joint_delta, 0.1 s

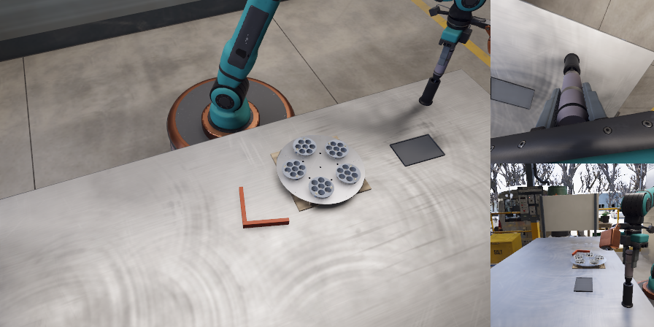R joints -76 13 85 -1 80 23, 245 721 190, 3 4 -100, -80 60 0, 32. Base. Camera 1384 87 1046, -63 -1 -78, -2 100 0

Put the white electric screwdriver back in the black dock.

R500500513500486500468 B500500500
